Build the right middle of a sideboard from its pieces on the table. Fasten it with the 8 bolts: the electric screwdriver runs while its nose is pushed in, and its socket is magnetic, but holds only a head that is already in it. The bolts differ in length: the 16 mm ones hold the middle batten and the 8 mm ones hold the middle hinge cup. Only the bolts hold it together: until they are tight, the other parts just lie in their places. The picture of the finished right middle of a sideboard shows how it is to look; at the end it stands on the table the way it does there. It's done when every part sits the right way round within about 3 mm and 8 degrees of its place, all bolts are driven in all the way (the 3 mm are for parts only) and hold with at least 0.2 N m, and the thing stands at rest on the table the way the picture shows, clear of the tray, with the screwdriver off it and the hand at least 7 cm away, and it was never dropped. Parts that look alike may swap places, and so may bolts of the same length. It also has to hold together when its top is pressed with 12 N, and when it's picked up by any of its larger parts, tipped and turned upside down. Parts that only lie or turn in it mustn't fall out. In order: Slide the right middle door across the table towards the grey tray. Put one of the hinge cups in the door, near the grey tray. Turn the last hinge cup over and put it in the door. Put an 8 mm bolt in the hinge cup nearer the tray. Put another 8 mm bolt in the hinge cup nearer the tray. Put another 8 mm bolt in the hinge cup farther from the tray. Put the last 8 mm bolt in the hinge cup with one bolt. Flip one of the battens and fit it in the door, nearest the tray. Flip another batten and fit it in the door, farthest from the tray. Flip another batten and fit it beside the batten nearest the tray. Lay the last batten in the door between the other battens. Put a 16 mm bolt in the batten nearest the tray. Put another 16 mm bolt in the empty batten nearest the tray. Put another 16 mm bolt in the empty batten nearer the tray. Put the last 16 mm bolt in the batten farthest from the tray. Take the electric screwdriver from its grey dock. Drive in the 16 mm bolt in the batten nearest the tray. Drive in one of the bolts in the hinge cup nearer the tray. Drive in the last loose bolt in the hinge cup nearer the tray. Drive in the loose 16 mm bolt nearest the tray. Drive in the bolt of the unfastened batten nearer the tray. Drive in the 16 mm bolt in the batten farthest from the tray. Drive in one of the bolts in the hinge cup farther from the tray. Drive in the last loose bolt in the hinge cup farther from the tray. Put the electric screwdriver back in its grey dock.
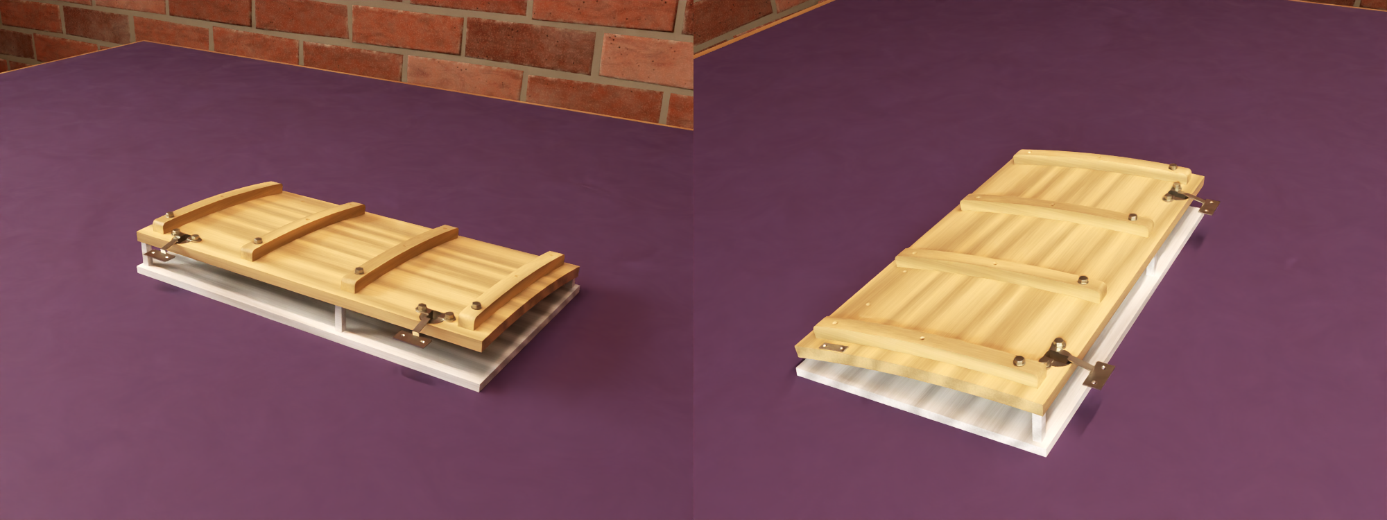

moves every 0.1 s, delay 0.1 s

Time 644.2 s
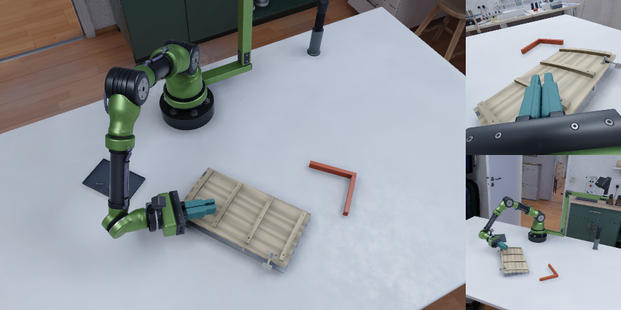C554 R486720370594517528529499404006e443652403

R503504490
R501504495
R500503499
hold
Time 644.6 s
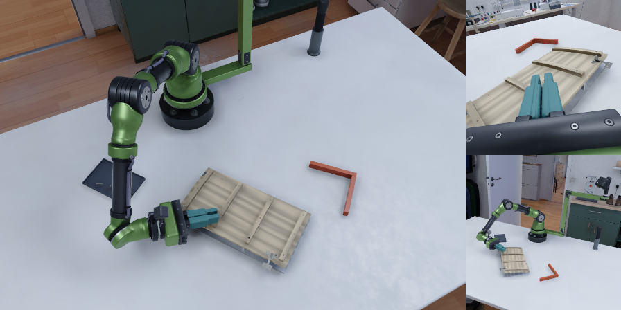C554 R487722366594517528528499404006e443655402

hold
R500500500
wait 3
R500501500
hold
R500502500
